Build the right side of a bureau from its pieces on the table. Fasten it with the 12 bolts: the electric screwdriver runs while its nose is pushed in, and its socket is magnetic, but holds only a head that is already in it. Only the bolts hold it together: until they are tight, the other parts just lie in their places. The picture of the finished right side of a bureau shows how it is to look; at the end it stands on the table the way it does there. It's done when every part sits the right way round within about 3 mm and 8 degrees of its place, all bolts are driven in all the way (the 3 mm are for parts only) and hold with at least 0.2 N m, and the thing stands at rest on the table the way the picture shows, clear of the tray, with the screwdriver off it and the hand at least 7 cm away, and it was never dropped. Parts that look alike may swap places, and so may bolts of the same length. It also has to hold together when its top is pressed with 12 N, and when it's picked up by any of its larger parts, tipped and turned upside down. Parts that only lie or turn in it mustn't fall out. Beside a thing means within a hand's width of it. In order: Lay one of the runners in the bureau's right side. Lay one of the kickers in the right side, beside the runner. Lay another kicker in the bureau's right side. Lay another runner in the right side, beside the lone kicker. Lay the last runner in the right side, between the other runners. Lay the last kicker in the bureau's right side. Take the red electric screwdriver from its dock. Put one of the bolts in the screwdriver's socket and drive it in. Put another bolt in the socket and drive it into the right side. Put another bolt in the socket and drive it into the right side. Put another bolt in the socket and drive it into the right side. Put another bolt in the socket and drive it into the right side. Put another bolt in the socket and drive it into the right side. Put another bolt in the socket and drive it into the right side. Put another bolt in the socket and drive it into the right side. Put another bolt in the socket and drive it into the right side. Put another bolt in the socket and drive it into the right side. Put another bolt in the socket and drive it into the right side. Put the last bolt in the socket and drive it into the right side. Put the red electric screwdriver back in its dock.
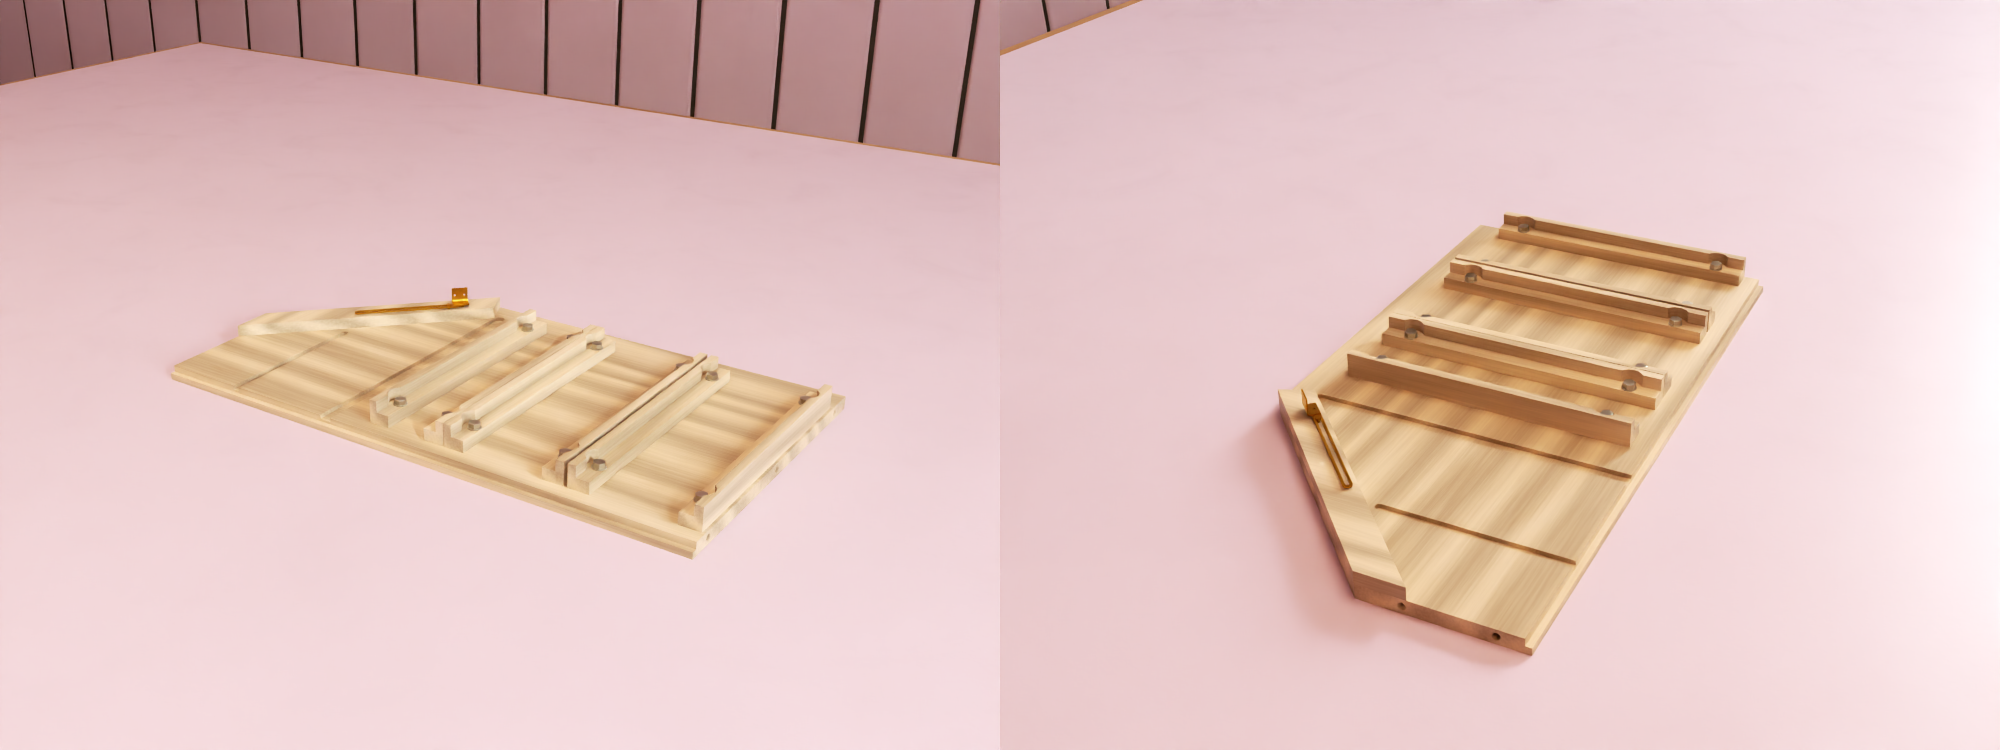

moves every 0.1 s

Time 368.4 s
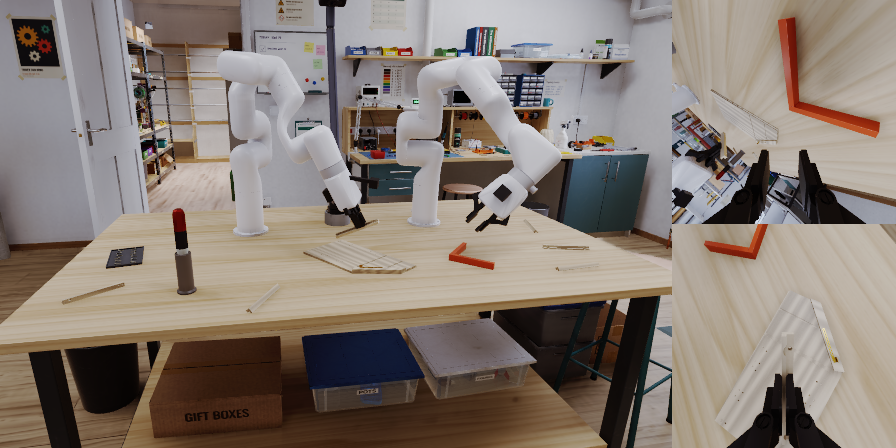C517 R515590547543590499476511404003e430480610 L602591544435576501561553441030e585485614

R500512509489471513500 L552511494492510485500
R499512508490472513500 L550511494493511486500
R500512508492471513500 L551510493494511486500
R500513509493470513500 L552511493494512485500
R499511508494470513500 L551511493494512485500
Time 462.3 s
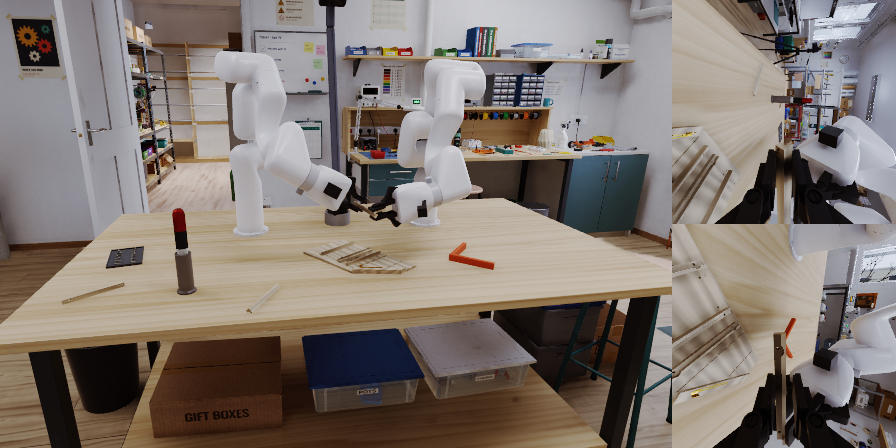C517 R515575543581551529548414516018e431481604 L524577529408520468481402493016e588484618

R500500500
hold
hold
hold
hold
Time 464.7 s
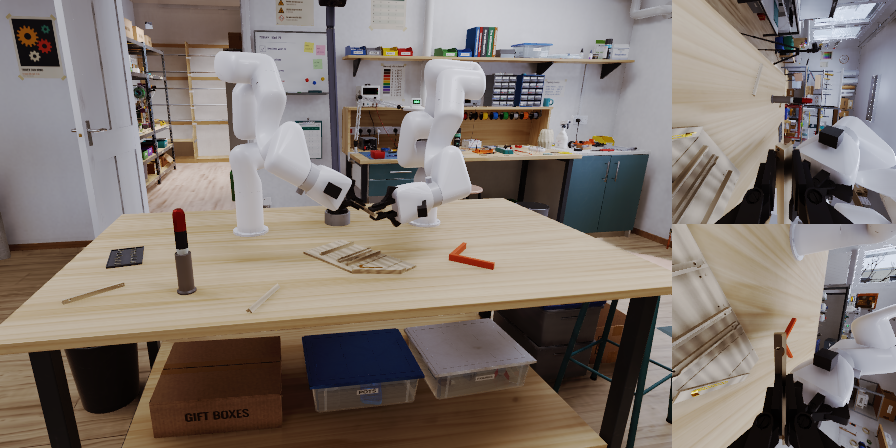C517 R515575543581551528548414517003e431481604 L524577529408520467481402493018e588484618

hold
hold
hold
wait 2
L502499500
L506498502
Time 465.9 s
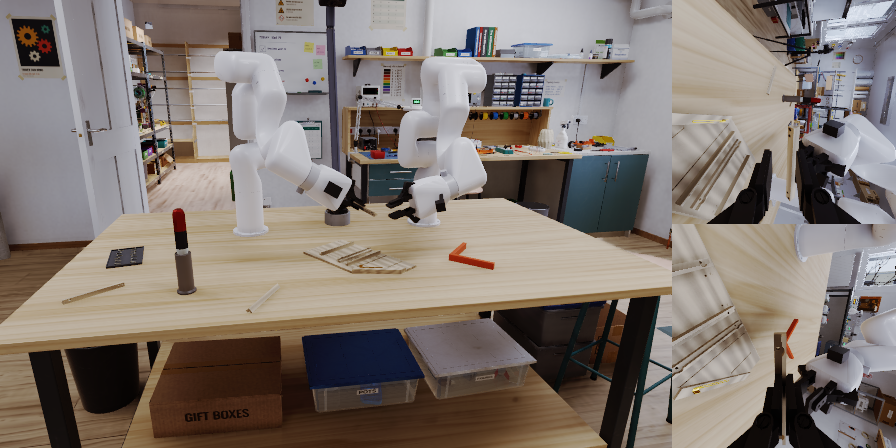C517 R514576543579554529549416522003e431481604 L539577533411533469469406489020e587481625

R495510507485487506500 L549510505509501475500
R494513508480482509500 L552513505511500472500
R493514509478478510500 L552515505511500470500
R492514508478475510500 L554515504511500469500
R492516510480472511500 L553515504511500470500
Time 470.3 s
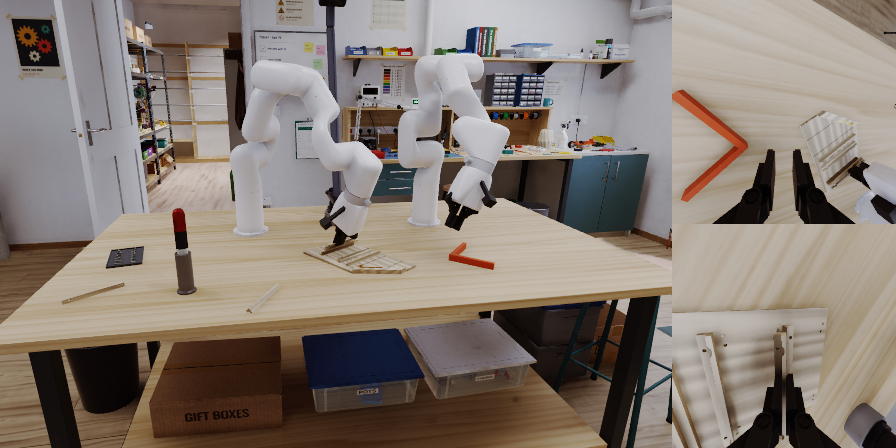C517 R501608560471590531438457566003e456489601 L581588537462592487414460469018e584479635

R499503500500500501500
R499505500
R499506500501500501500e506503501
R498506500
R498506501
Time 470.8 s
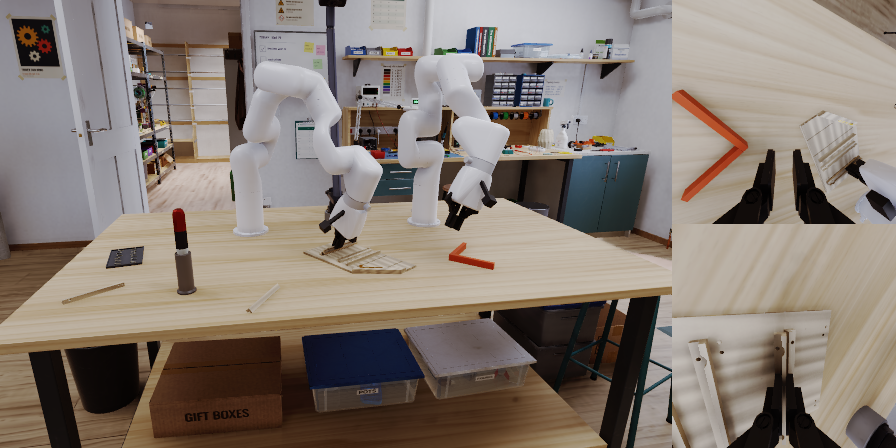C517 R500611560470590532438456565003e458491601 L581588537462592487414460469018e584479635

R500505500
R500504500
R500502500
hold
R500501501
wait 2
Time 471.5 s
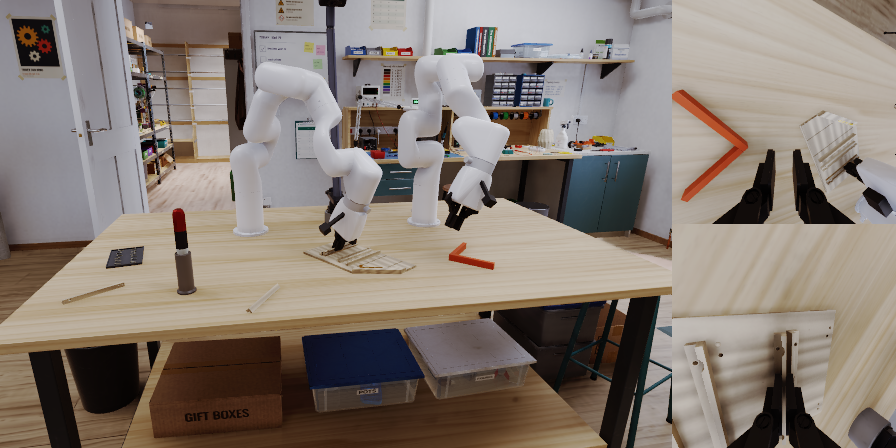C517 R500613560470590532438456565003e459491601 L581588537462592487414460469018e584479635

hold
R500500500500500500514
R500500500500500500508
hold
hold
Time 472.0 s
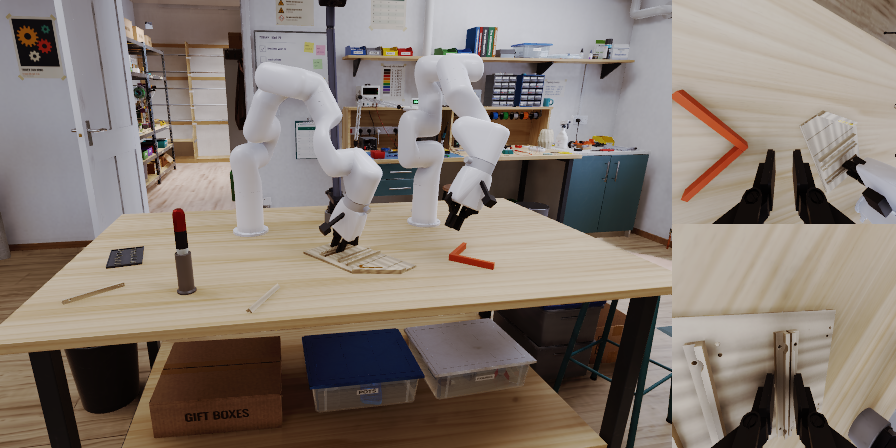C517 R500613560470590532438456565016e459491601 L581588537462592487414460469018e584479635

hold
hold
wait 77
R500499499
R500497499
R501493498
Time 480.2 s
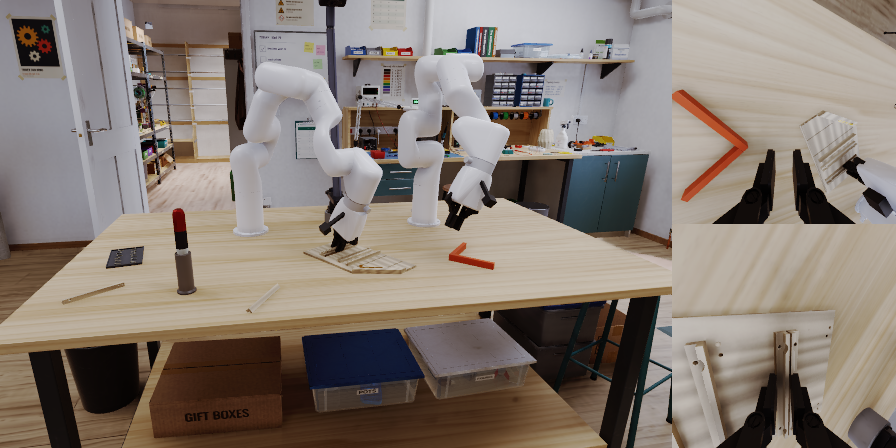C517 R500612560470590532438456565014e459491601 L581588537462592487414460469018e584479635

R502487498
R501481495500500500516
R497478490500499499500
R490482481499498497500
R483489471498496495500
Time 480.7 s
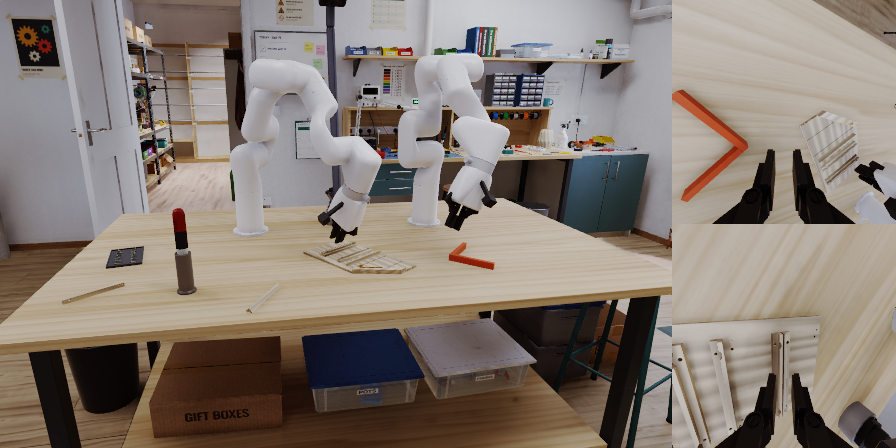C517 R499603555471591531436458565020e454488601 L581588537462592487414460469018e584479635

R478497464497495495500
R475501458497494494500
R474502457497494493500
R471503456496494493500
R471502457495493494500
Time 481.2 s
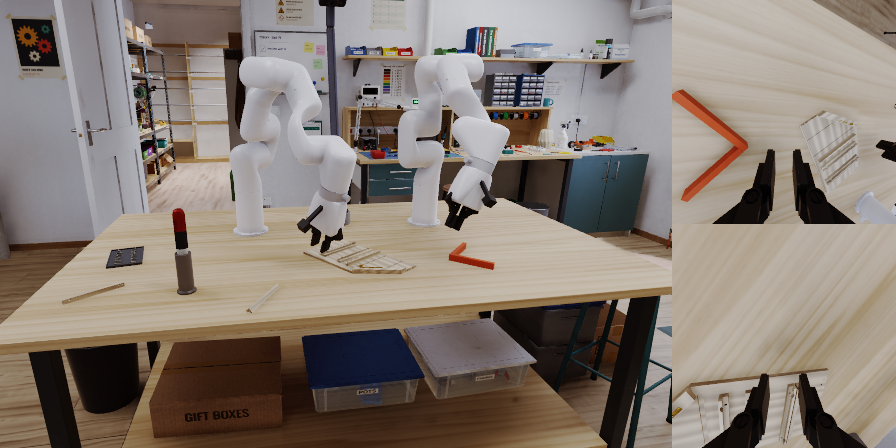C517 R485603534479595523426469559030e450488597 L581588537462592487414460469018e584479635

R472502456495493494500
R473502456496493493500
R473502456496493493500
R474502457495494494500
R474503458495494494500
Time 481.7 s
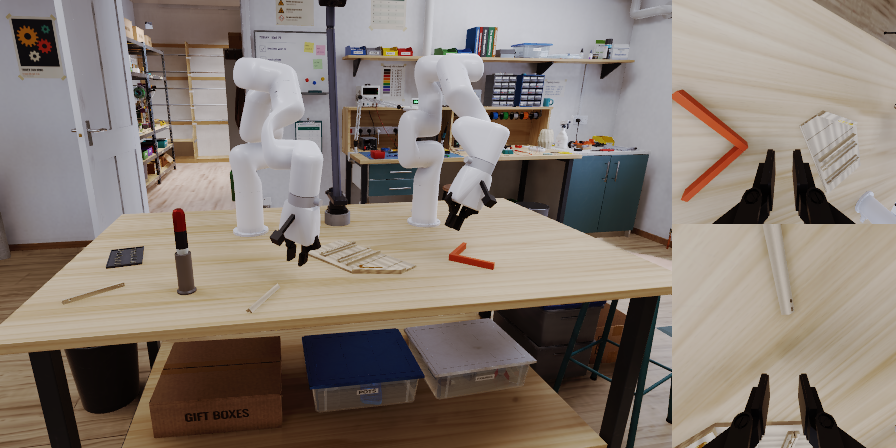C517 R471604511488598513416483551030e448489589 L581588537462592487414460469018e584479635

R472503457495493494500
R471503454494493494500e499509481
R474502457494493494500
R474501460495494495500
R476499464495495496500
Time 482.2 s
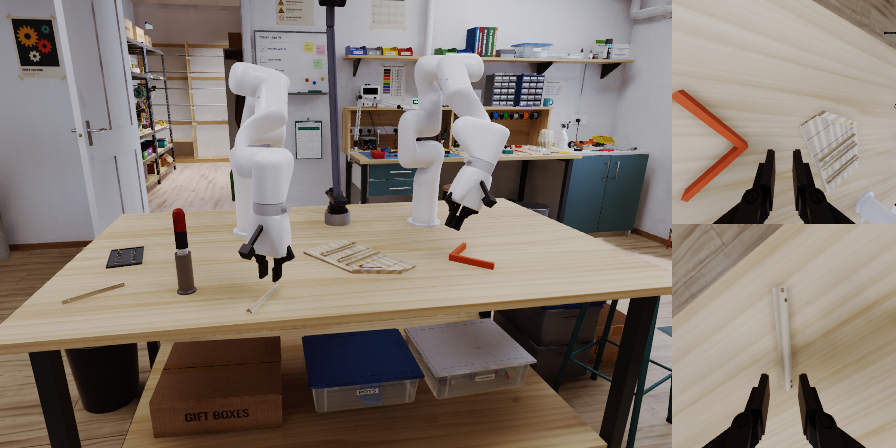C517 R456605488497600503409496541030e446494579 L581588537462592487414460469018e584479635

R485501476497496497500
R491501485498498498500
R496500493499499499500
hold
hold
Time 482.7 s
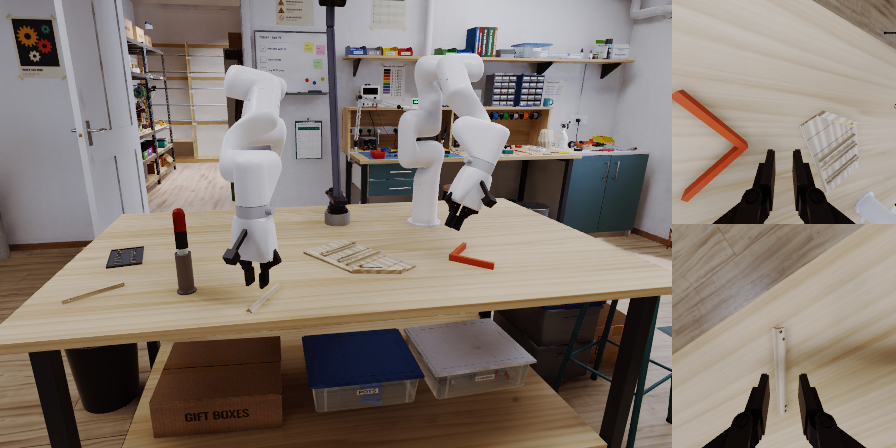C517 R451605481500600500407500537030e444496575 L581588537462592487414460469018e584479635

hold
hold
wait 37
R500500500500500500492
R500502498
R499506494500499500500
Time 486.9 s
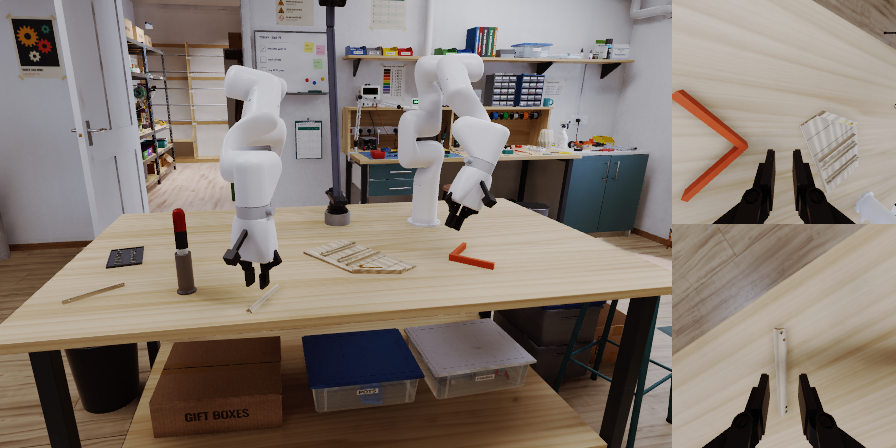C517 R451606480500600500407500537028e445497575 L581588537462592487414460469018e584479635

R498511488500498501500
R497515484500498502500
R497516484
R497516488500499501500
R498513493
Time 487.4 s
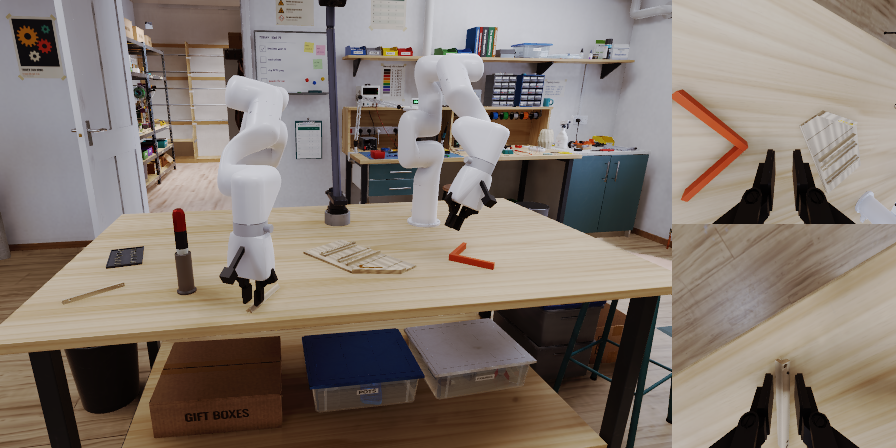C517 R449614473497600501406497535022e446504568 L581588537462592487414460469018e584479635

R501510498
R501507500
R499506501
hold
R500502501
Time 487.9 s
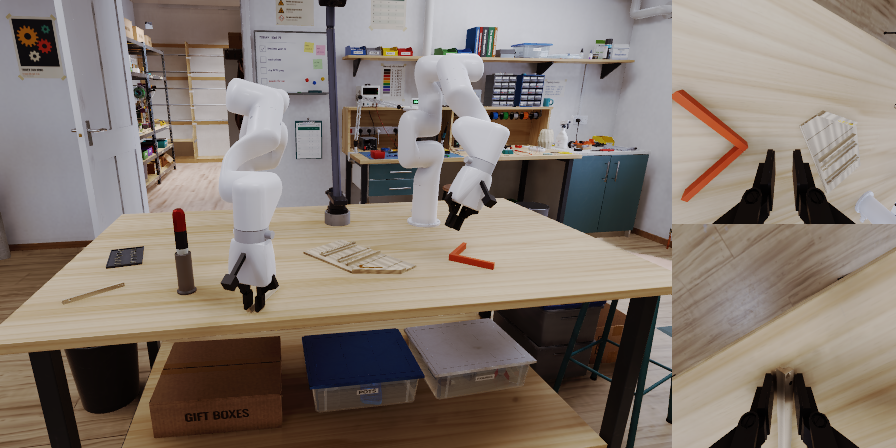C517 R450617473497600500406498535022e447505566 L581588537462592487414460469018e584479635

hold
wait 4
R500501500500500500496
hold
hold
hold
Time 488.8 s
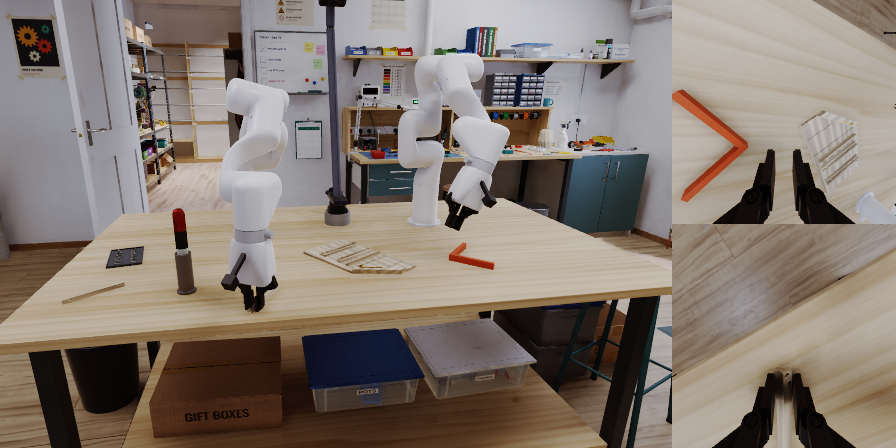C517 R450617473498600500406498535018e447505566 L581588537462592487414460469018e584479635

hold
hold
R499501501500500501496
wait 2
R499501500500500500506
hold
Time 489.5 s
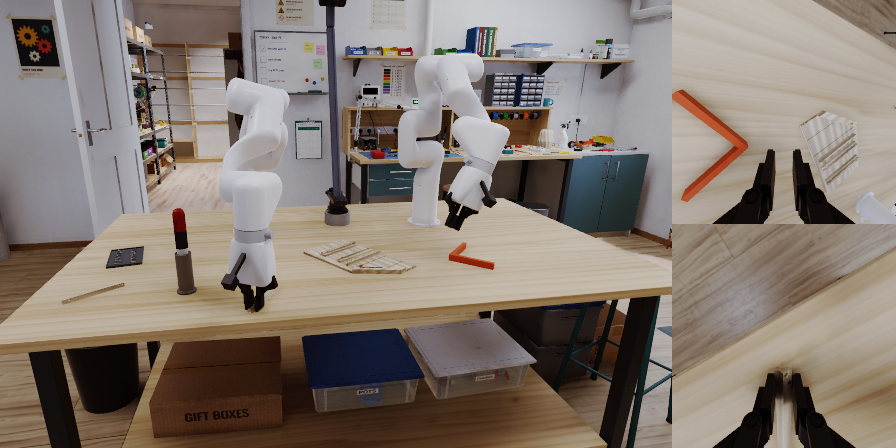C517 R450617473498600500406498535016e447505566 L581588537462592487414460469018e584479635

hold
R499501500500500500506
hold
hold
hold
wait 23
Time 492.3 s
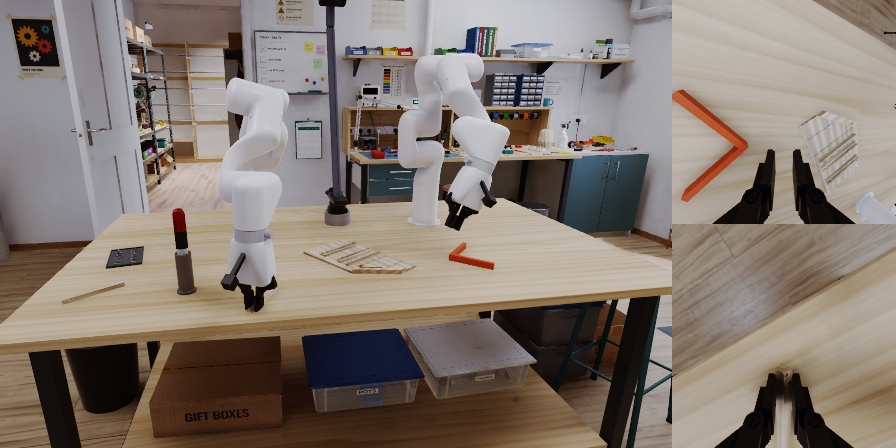C517 R450617473498600500406498535016e447505566 L581588537462592487414460469018e584479635

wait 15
R500500500
R499497500 L497499500503497501500
R500492500 L493497500506492503500
R503483501499500499500 L489495499510486506500
R506476504499500496500 L486493500514480508500
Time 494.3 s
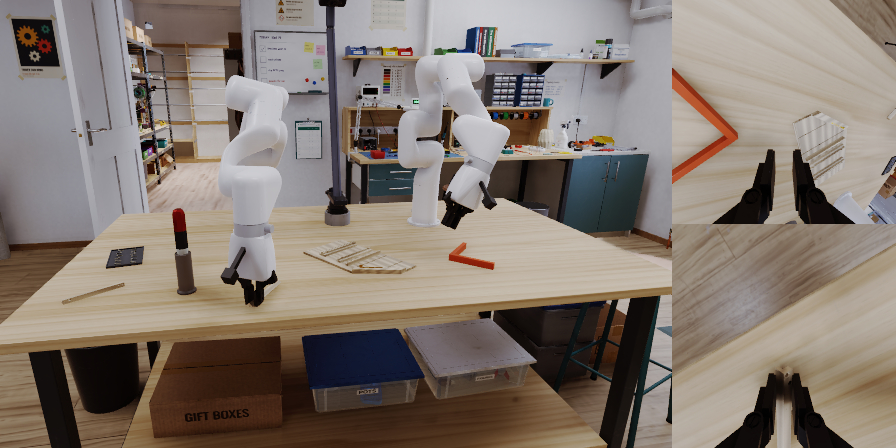C517 R450612474499600499406499535016e446503568 L578586537458590491422459452018e585480634

R512475512497500492500 L483491499517476509500
R521478521496500487500 L481490499519475509500
R532481528494499482500 L481491500521475509500
R536481532492500479500 L480490500522475509500
R536483533492500478500 L480490500523475508500
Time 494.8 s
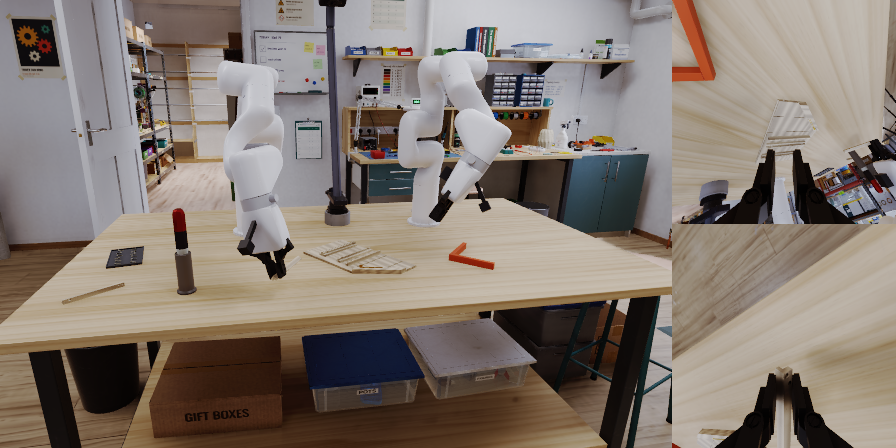C517 R464601487527596489410529533016e438490581 L568581537447585501460476412018e586480630

R537484533492500478500 L480491500523476507500
R536483532492500478500 L480490500524477507500
R536483532493500478500 L480489499524477506500
R535483532493500478500 L480490499525478505500
R536482533492500477500 L479490500526478505500
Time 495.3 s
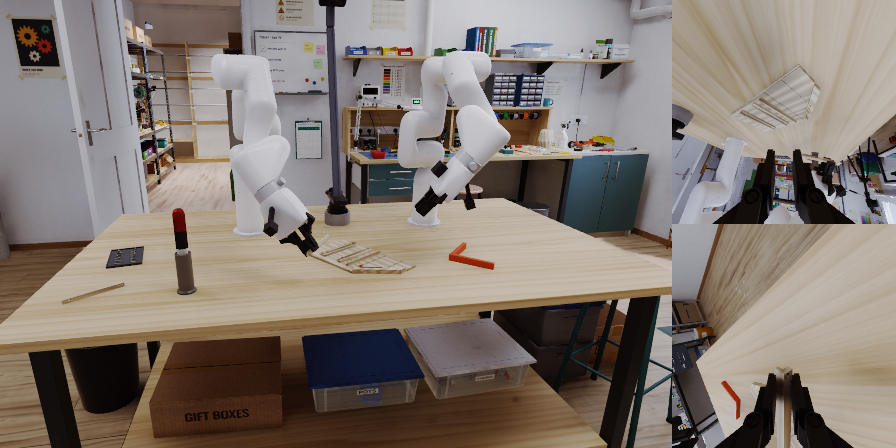C517 R483592504561575477429566526016e431483595 L557576537436576513501518402018e588481625

R537480533492500477500 L481490500527478504500
R537480533493500477500 L482489499527479503500
R537481533493500477500 L482490500528480503500
R536482533492500478500 L481490500528481503500
R534482531492500479500 L482490500529482502500
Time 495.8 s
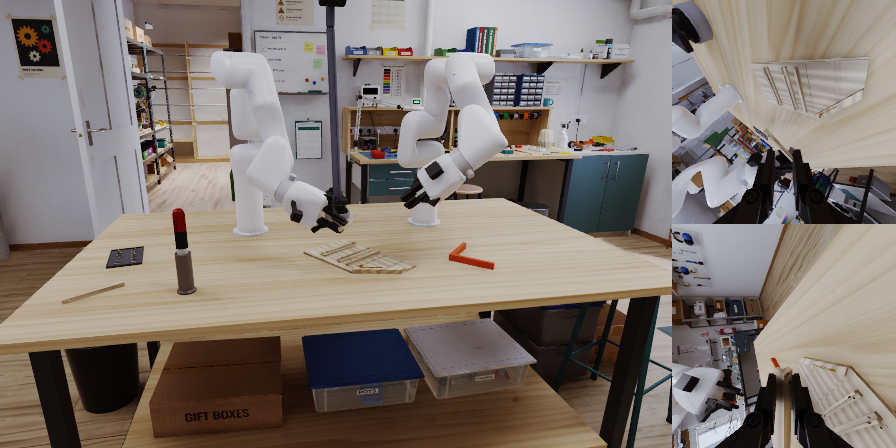C517 R503582521585541468461591514016e428480605 L547570536426564522533563429018e590483620

R531482528493499480500 L481491500530483501500
R523487522495500485500 L481491500529484500500
R515491514496500489500 L480492501528485500500
R508496507 L479496502523488500500
L477503505517492500500
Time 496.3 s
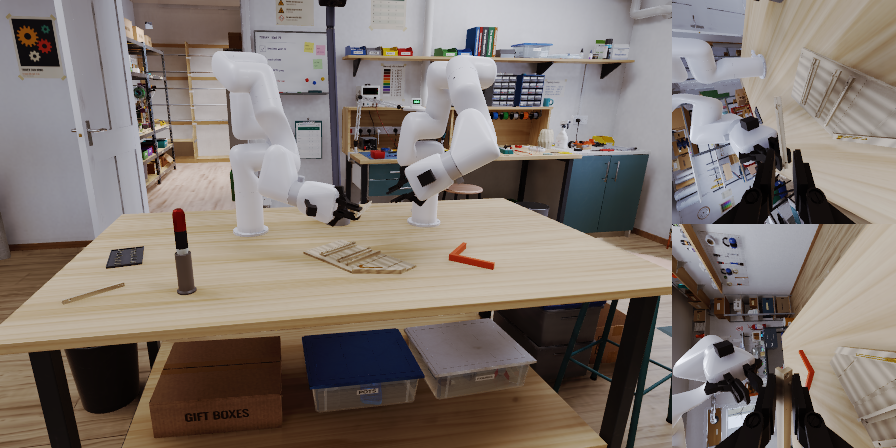C517 R512577529591521465480598507016e428480606 L537567537420552530546585476018e590486614

R500500501500500499500 L474508506510495500500
L475513508
L480512507
L487507505e501500500
L495504502
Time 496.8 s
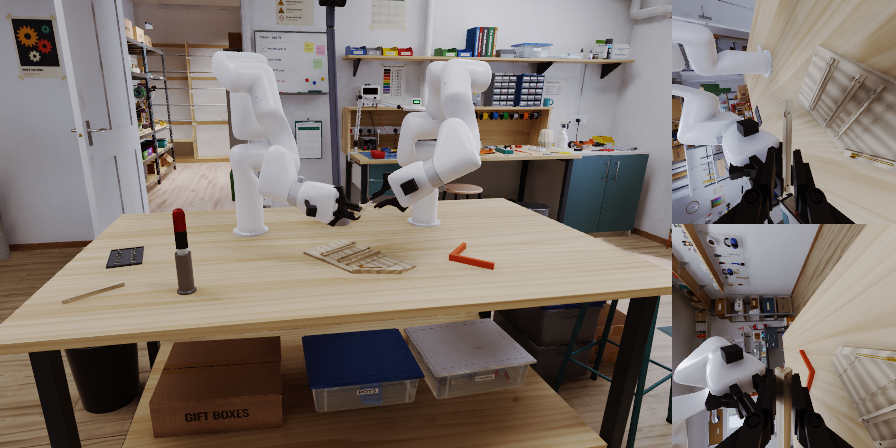C517 R511577530591521465481598507016e428480606 L527572541419550531547587483018e589486613

hold
hold
hold
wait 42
L499500500
L498501501500500499500
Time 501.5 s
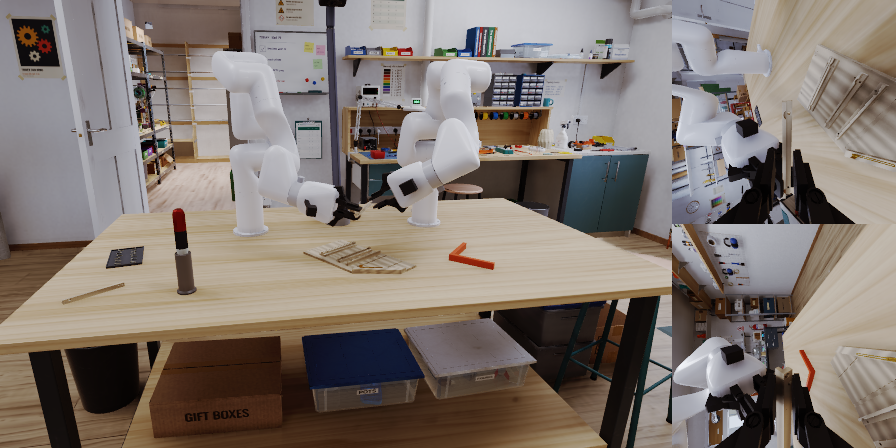C517 R511577530591521465481598507016e428480606 L526572541419550530547587483018e589486613

L495503502
L493504504499500498500
L492505505499500497500
L491504504
L492505503
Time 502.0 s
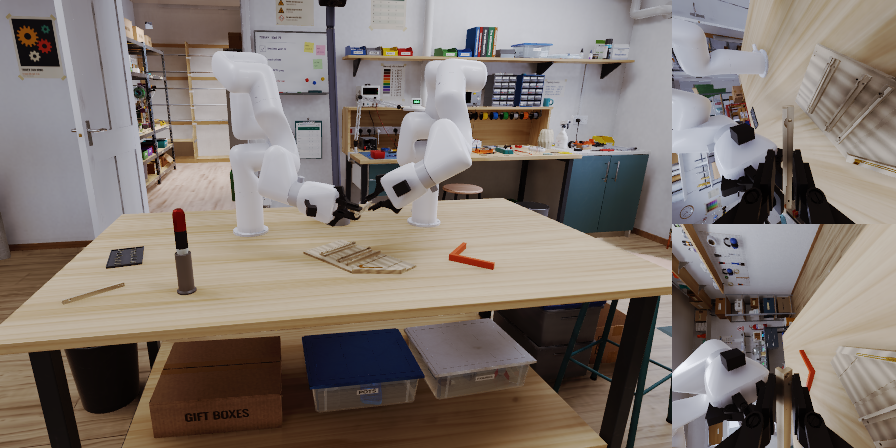C517 R511577530592521465481598507016e428480606 L522574542421553530550585482018e587486614

L495503501
L497502501
hold
hold
L500500500500500500482
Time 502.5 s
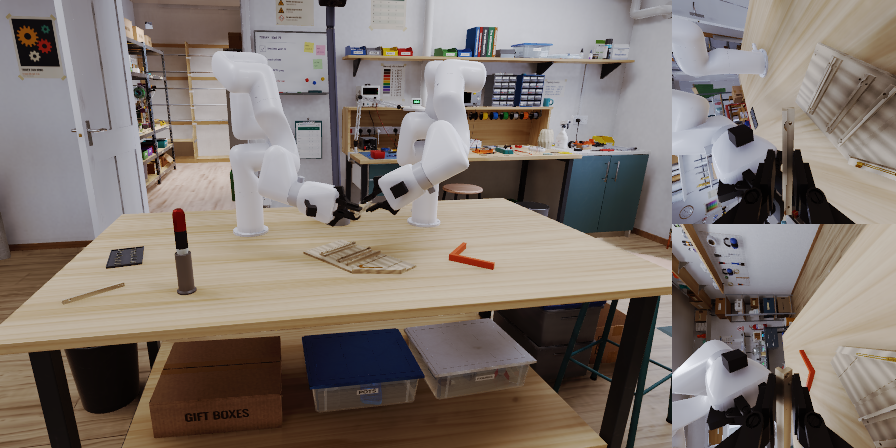C517 R511577530591521465481598507016e428480606 L521575543421553530550585482018e587486614

hold
hold
hold
hold
hold
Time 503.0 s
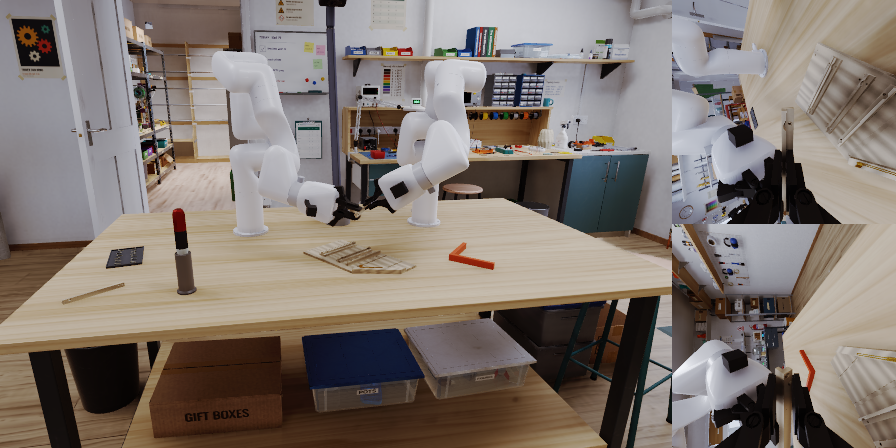C517 R511577530592521465481598507016e428480606 L521575543421553530550585482004e587486614

hold
hold
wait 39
R500500500500500500514
hold
hold
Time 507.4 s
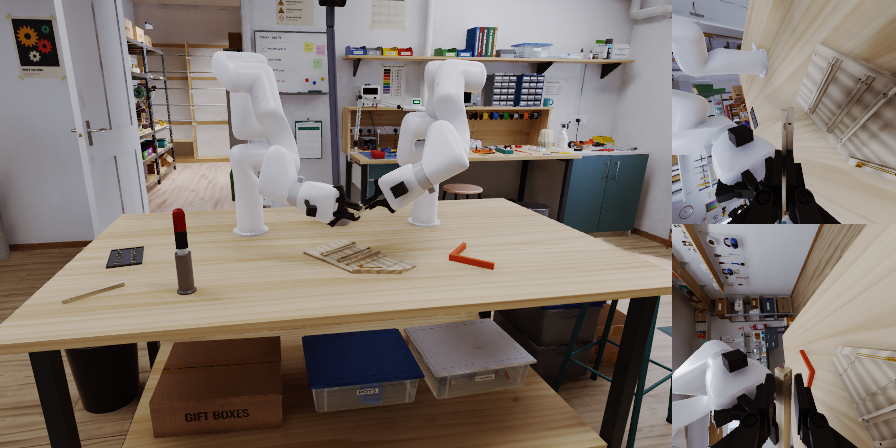C517 R511577530592521465481598508025e428480606 L521575543421553530550585482003e587486614

hold
hold
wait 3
R497499501
R492498503
R483497505
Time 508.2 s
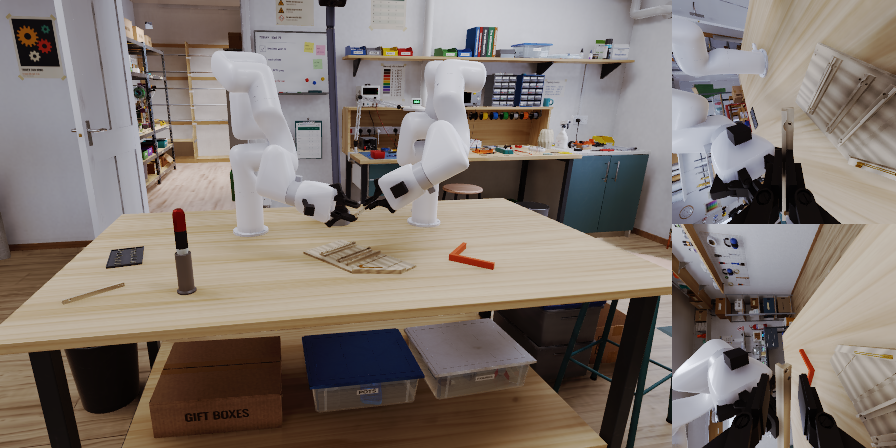C517 R509576531592521465481598507030e427480607 L521575543421553530550585482003e587486614

R475496507501500501500
R466498508502500503500 L500500500498501499500
R459501507504500505500 L499501501494503499500
R452506505506500507500 L498503502487507499500
R449508504507500509500e483501524 L497506503480512499500
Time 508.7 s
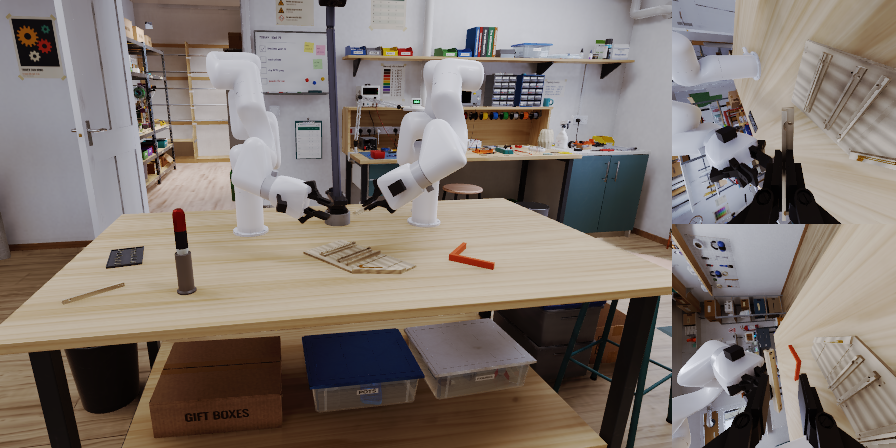C517 R488577534589531467473595514030e420479620 L521576543423558528549581467003e586485615

R446510504507501510500 L496507502475515498500
R447510503507501510500 L495509503473518497500
R446511502508502511500 L495509504472520496500
R448510502508501511500 L495508504473521495500
R446510502508502511500 L495508503474522495500
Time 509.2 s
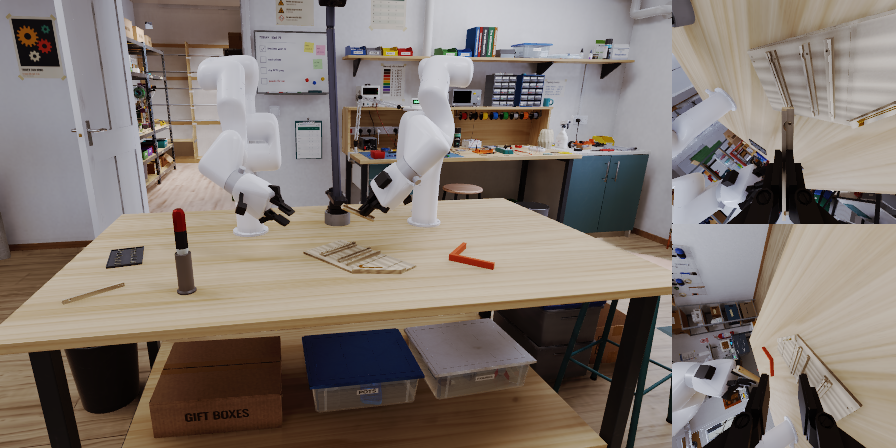C517 R460582536581550470457586527030e415480631 L518581545436574521531550419003e583483621

R445510502508502511500 L495509503475523495500
R444511502508502511500 L495509503475524494500
R446510502507502511500 L496508502476524493500
R445510503507502511500 L494508503478525493500
R446510502508502511500 L495508503479526493500
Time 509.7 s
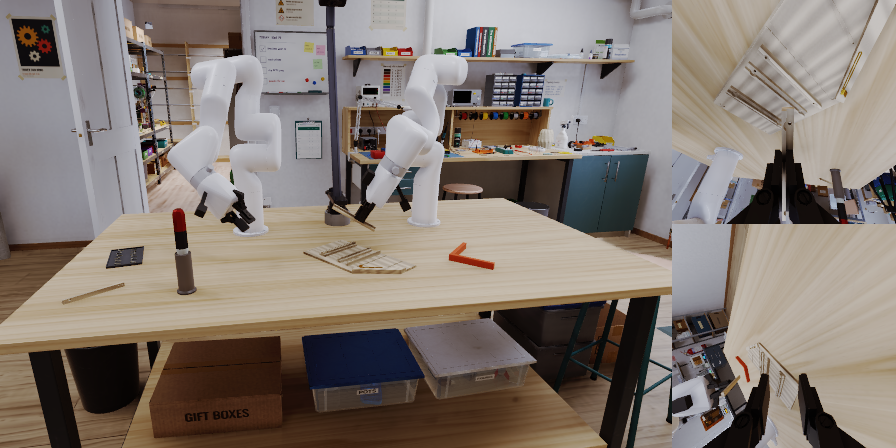C517 R432588538568568474443572540030e417481633 L516585546452587512491508401003e580481625

R447511499508503512500 L495508503480527492500
R449511494507503512500 L495507503481527491500
R450510487507503511500 L495507504482528490500
R452509480507503511500 L496508504483528490500
R452510474507503512500 L495508504484529490500
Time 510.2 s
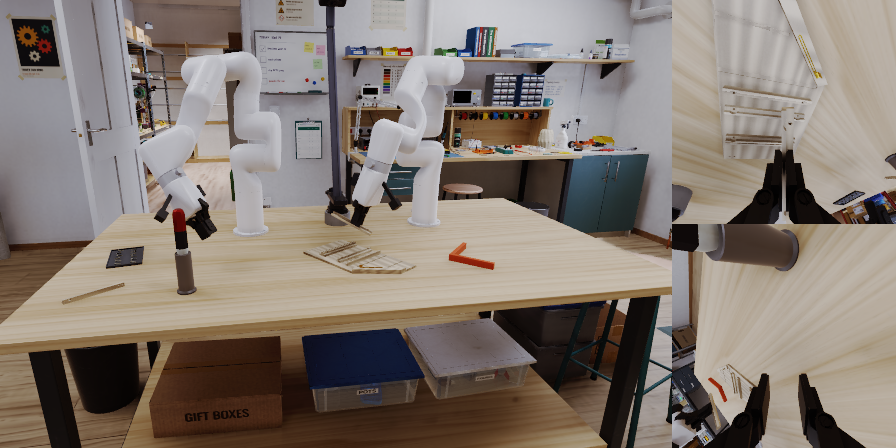C517 R405593532552583480433554552030e417479620 L513589548471596501441483421003e578481628

R454509472506503512500 L496509503486529489500
R455509470506503511500 L496509503487530488500
R454510468506503511500 L495508503488530487500
R454510468506503512500 L495507503489530487500
R455509469505504512500 L496507503491530486500
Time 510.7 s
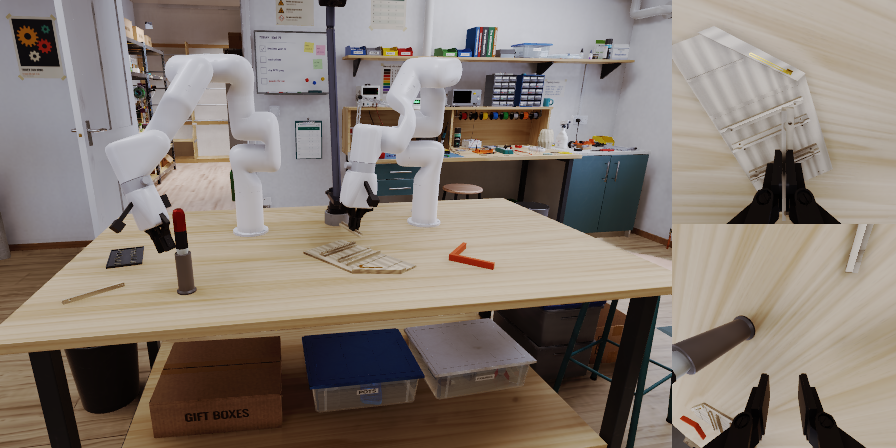C517 R381598516533594488428533560030e413482598 L511594550490599490406487468003e576482626

R455508468505504512500 L496508503492531485500
R457509469505504511500 L495507503493530484500
R457509469505504511500 L495508503495530484500
R455509471505504512500 L495508503496530484500
R456508472504504512500 L496508503497529483500
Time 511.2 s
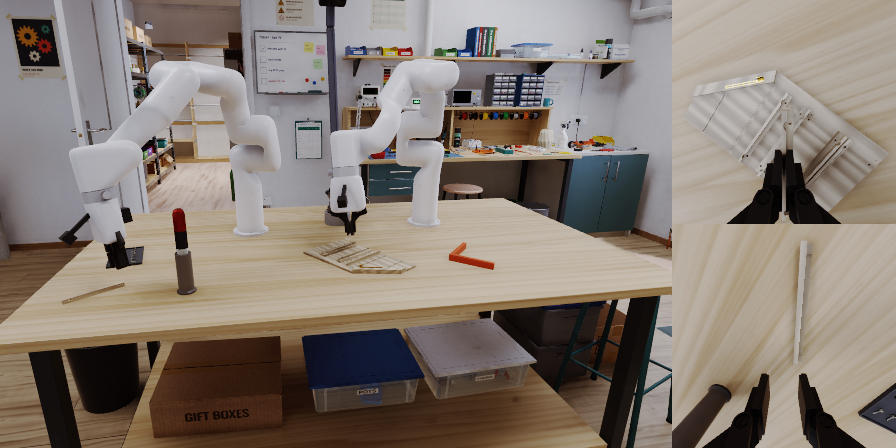C517 R357603501513599496428512568030e410491577 L509598552510597480404515524003e573484621

R459506472504503511500 L495507503498529482500
R465506476503503509500 L495507503499528481500
R475505483502502507500 L496509503500526482500
R483503489501502505500 L496512503501522485500
R493501495 L498516502501515490500
